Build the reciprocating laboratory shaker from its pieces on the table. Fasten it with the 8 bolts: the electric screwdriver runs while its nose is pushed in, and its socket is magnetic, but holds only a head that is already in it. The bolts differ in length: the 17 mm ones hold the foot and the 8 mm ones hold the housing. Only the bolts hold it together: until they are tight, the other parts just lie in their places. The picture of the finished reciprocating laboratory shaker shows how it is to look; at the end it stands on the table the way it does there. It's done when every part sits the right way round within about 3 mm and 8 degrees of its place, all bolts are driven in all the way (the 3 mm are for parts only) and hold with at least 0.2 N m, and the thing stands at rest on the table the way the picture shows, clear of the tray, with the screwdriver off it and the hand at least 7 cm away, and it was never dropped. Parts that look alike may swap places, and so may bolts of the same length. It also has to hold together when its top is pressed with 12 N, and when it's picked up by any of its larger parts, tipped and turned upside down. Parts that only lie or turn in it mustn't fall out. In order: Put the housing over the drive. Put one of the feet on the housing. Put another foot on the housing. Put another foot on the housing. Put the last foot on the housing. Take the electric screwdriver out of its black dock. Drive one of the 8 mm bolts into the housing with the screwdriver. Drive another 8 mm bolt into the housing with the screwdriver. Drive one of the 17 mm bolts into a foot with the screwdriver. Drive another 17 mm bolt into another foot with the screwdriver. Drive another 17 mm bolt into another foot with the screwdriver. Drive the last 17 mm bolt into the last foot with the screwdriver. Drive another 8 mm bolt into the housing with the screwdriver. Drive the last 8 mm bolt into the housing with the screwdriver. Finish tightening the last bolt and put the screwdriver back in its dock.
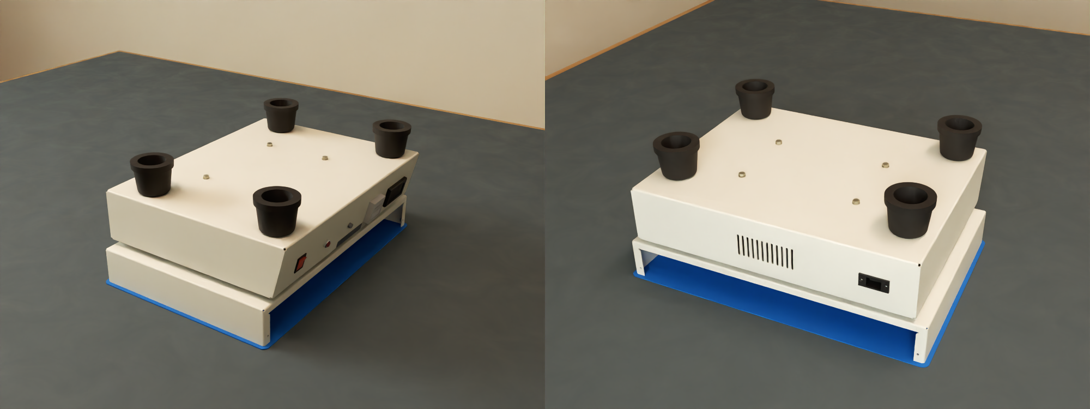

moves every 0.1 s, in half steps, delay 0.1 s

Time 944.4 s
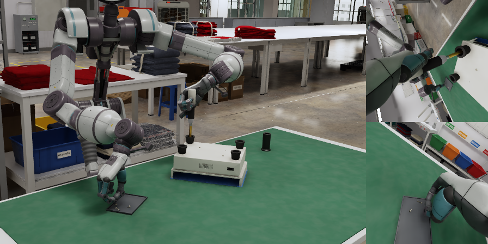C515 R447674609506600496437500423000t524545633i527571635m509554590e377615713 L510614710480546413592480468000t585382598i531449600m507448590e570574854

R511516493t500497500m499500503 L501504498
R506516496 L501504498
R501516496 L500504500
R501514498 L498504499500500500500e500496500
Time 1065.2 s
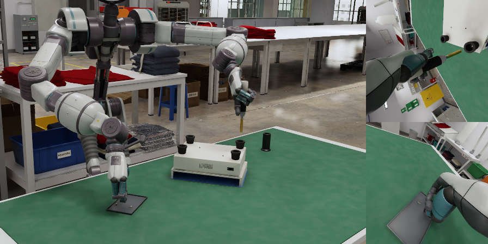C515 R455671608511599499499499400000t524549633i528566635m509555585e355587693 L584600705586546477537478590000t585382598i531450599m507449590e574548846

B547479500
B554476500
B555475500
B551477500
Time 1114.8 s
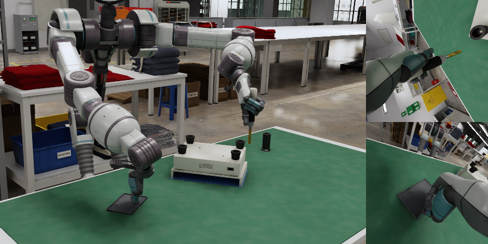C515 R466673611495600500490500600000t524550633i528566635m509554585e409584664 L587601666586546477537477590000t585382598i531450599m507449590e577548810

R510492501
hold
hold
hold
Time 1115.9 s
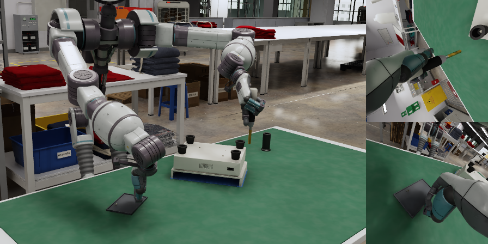C515 R468673611495600500490500600000t524550633i528566635m509554585e411583664 L587602666586546477537477590000t585382598i531450599m507448590e577548810

hold
hold
Ri500498499
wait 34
R499496502498500499500 L493500496501500503500
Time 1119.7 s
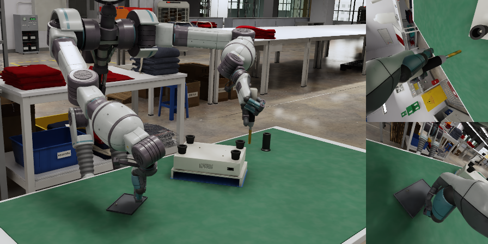C515 R468673611495600500490500600000t524550633i528566635m509554585e411583664 L587602666586546477537477590000t585382598i531450599m507448590e577548810

R501490504499502497500 L484502486
R504482508499504491500 L470504471504500506500
R508476513499508485500 L458506456506500508500
R512474521498512476500e394500470 L445510443507500511500e488496428
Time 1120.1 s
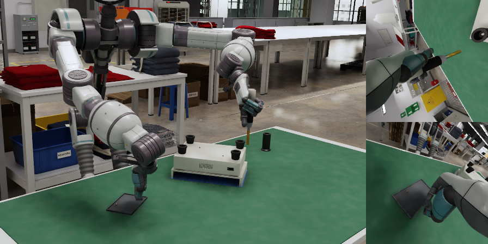C515 R469670613498600498492501600000t524550633i528566635m509554585e400583660 L584603663585548478537476590000t585382598i531450599m507448590e577549803

R516476527498516470500 L431516435508500513500
R517478531497520465500 L428518431508500513500
R520482534498520463500 L428520431509500516500e477502412
R520484534498520461500 L430518432508502515500
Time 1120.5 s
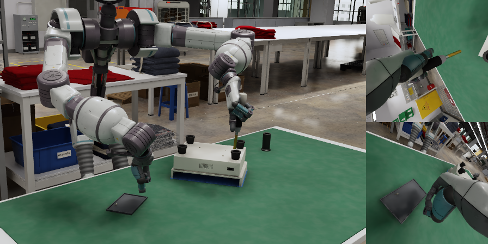C515 R473665619520598494506505600000t524550633i528566635m509554585e377586656 L569608647580557481539474588000t585382598i531450599m507448590e573550785

R522482535496518461500 L430512432508502513500
R519486536496520461500 L431520435508500513500e468502415
R521484537496520461500 L432516433508500513500
R520482534498520461500e420532519 L432514433508502513500
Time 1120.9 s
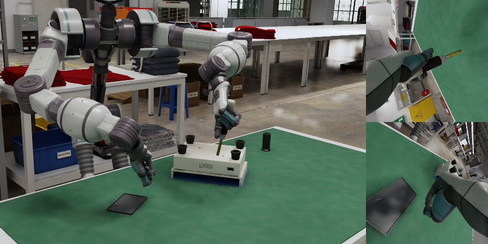C515 R478662625540591488519505598000t524550633i528565635m509554584e359593658 L556611635575564484542473587000t585382598i531450599m507448590e566550768

R522482535496518463500 L429514434508502515500
R524484536496518463500 L436510438506500513500
R523486537496518461500 L444510447506500513500e460504436
R523486537496520461500 L458506461505502510500
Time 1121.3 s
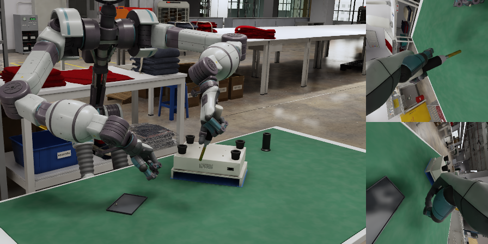C515 R484658632559578479533501595000t524550633i528565635m509554584e345599663 L543614622570571487544472585000t585382598i531450599m507448590e558551753

R526486536496520463500 L473502474
R525488538494518462500 L485502489
R525488538494518462500 L495500496501500503500
R525488538494520462500e466558550
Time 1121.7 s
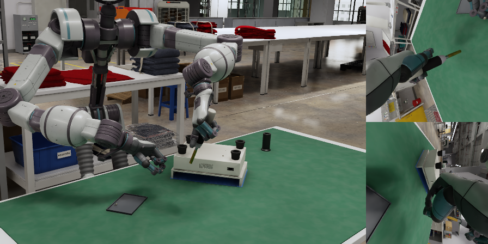C515 R489655639573561468544494590000t524550633i528565635m509554584e336609672 L538616617567573488546472584000t585382598i531450599m507448590e555552748

R526486536496520463500 L500496500499500502500
R523488537496520463500
R525488538494520462500i500498499
R526490536493518464500
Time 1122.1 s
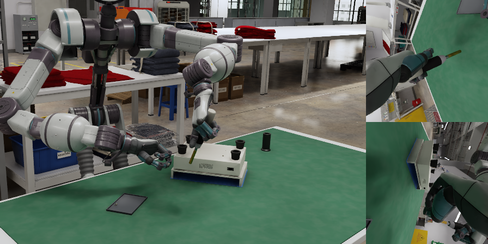C515 R495651646580541456553484583000t524550633i528565635m509554584e332622683 L538616617567573488546472585000t585382598i531450599m507448590e555552749

R522492529496516469500
R516496520497512478500
R511496512497510484500
R504498506497506490500
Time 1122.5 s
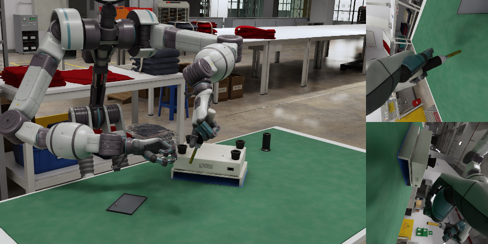C515 R499649651582525448557476578000t524550633i528565634m509554584e335636697 L538616617567573488546472585000t585382598i531450599m507448590e555552749

hold
hold
hold
hold
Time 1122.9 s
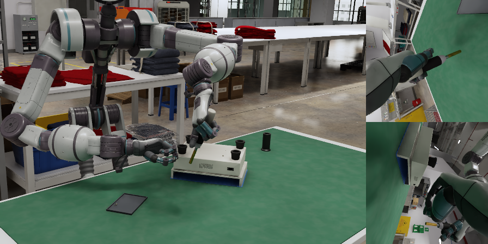C515 R499649651581522446558475577000t524550633i528565634m509554584e335637699 L538616617567573488546472585000t585382598i531450599m507448590e555552749

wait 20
Rt501501500
hold
hold
hold
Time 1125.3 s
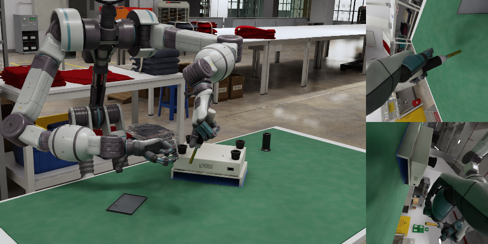C515 R499649651581522446558475577000t525550633i528565634m509554584e335637699 L538616617567573488546472585000t585382598i531450599m507448590e555552749

hold
hold
hold
Rt500501499i500499500
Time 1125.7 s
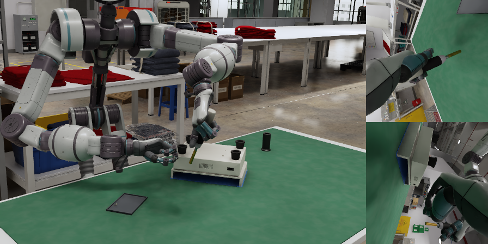C515 R499649651581522446558475577000t525550633i528564634m509554584e335637699 L538616617567573488546472585000t585382598i531450599m507448590e555552749

hold
hold
hold
hold
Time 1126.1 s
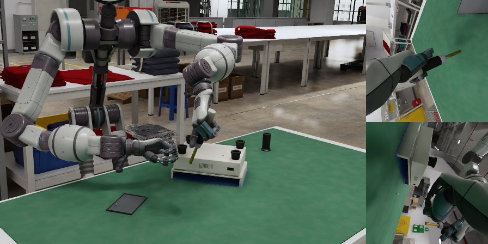C515 R499649651581522446558475577000t525550633i528564634m509554584e335637699 L538616617567573488546472585000t585382598i531450599m507448590e555552749

Rt500502499
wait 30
R501500498 L499498502
R504500493e504494493 L503498503499498504500
R508500484 L506502506497498508500
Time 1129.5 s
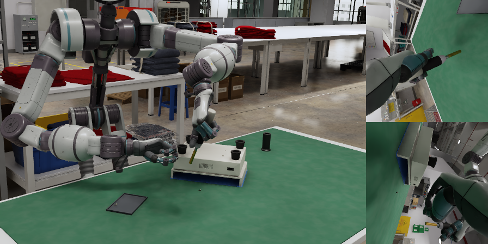C515 R499649651581522446558475577000t524550633i528564634m509554584e335637699 L538616617567573488546472585000t585382598i531450599m507448590e555552749

R514500471 L512504508496496511500
R521504463 L515510511495496515500
R527500452 L518508510495494515500
R529500444e546496477 L516508510495494515500
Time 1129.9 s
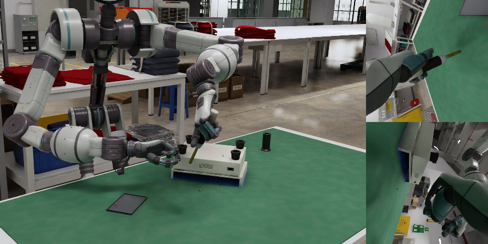C515 R503649644581522446558475577000t524550633i528564634m509554584e342638697 L540617619561578487545479587000t585382598i531450599m507448590e558554753

R530502443 L511506506496496511500
R527500444 L507502504497498508500
R526500450
R520500458 L499498502499500502500
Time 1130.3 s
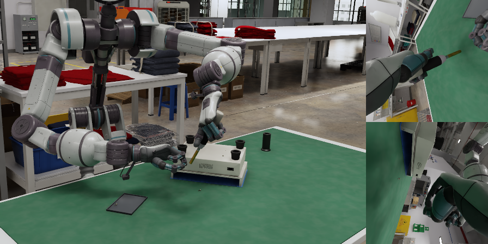C515 R509649633582522446558475578000t524550633i528564634m509554584e352637693 L542619620557581487544484588000t585382598i531450599m507448590e559556756

R513504473e523492487
R508502482
hold
hold
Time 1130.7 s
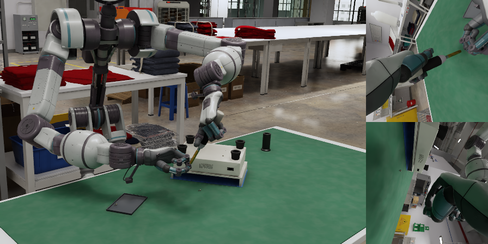C515 R512650627581522446558475577000t524550633i528564634m509554584e356636692 L542619620557581487544484588000t585382598i531450599m507448590e559556756

hold
hold
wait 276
R500496500
R500486500
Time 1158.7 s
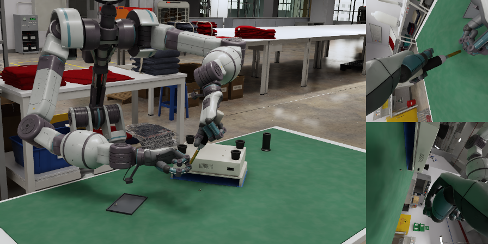C515 R512650627581522446558475577000t524550633i528564634m509554584e356636692 L542619620557581487544484588000t585382598i531450599m507448590e559556756

R500476500
R500466500
R500460500
R499462502
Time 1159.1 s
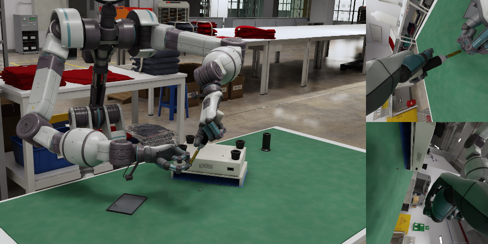C515 R512644627581522446558475577000t524550633i528564634m509554584e354633689 L542619620557581487544484588000t585382598i531450599m507448590e559556756

R499474502e491482484
R499486502
hold
hold
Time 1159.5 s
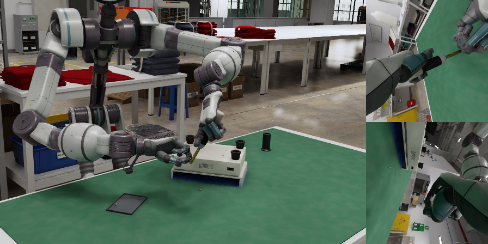C515 R511640628581522446558475577000t524550633i528564634m509554584e353631687 L542619620557581487544484588000t585382598i531450599m507448590e559556756

hold
hold
hold
B500500504
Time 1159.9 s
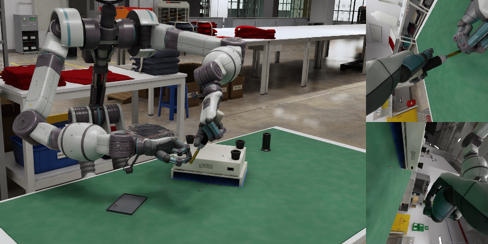C515 R512640628581522446558475577000t524550633i528564634m509554584e353631687 L542619620557581487544484588000t585382598i531450599m507448590e559556756

B500499516
B501498534
B502498551
B502498563
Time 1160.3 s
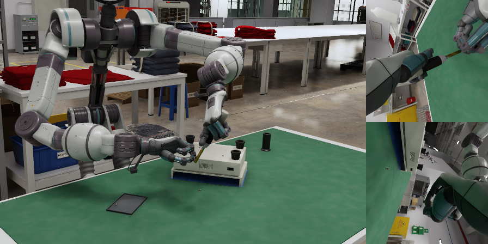C515 R525640636586522453551475582000t524550633i528564634m509554584e362631682 L556618631558581492536484592000t585382598i531450599m507448590e562556768

B502497569
B502497570
B501497565
B501497555
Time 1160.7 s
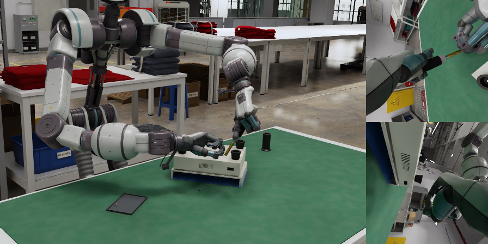C515 R555640662593522470535475590000t524550633i528564634m509554584e386631675 L587619663558581502518484597000t585382598i531450599m507448590e566556798

B501498541
B501499524
hold
hold
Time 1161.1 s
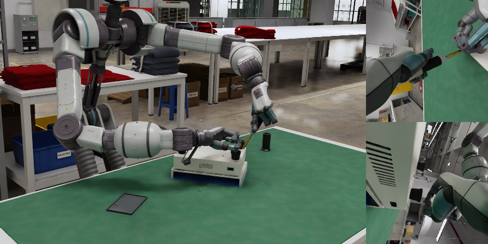C515 R566640674595522478528475593000t524550633i528564634m509554584e396631674 L597619678558581507510484598000t585382598i531450599m507448590e565556811

hold
hold
hold
hold
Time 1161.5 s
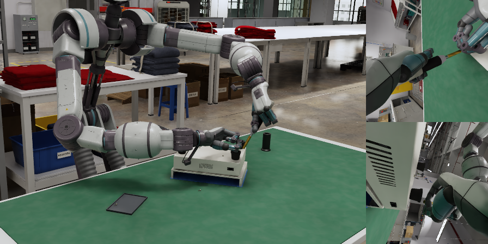C515 R565640673595522478528475593000t524550633i528564634m509554584e396631674 L596619677558581507510484598000t585382598i531450599m507448590e565556810

hold
hold
hold
hold
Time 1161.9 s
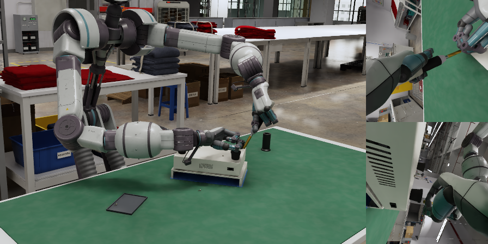C515 R565640673595522478528475593000t524550633i528564634m509554584e396631674 L597619677558581507510484598000t585382598i531450599m507448590e565556810

hold
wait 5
R498500499t500501499
R491500495499496504500t500499500i500503501m500500503
R482498492497492508500t500496500i499506501m500501505
